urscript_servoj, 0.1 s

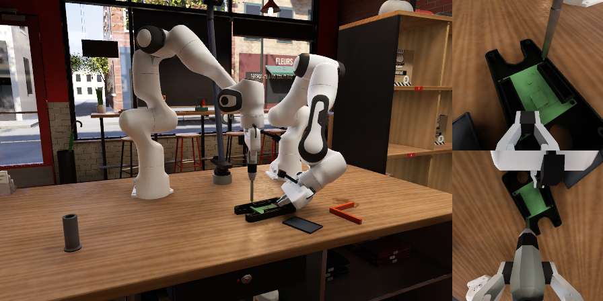R joints 14 -4 30 141 3 42 -28, 395 -30 218, 0 1 -100, 94 -34 0, 34. L joints -1 34 24 129 69 45 27, 462 62 40, -27 -77 -58, -94 34 -1, 0. Camera 1410 -541 451, -91 36 -18, 37 93 0
servoj([0.2521, -0.0705, 0.5260, 2.4694, 0.0594, 0.7276, -0.4922]) # right
rq_move(147) # right
servoj([-0.0254, 0.6010, 0.4267, 2.2587, 1.2060, 0.7771, 0.4672]) # left
rq_move(255) # left

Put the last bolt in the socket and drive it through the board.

servoj([0.2520, -0.0721, 0.5257, 2.4687, 0.0610, 0.7293, -0.4934]) # right
rq_move(255) # right
servoj([-0.0231, 0.6127, 0.4254, 2.2559, 1.2077, 0.7698, 0.4627]) # left
rq_move(254) # left
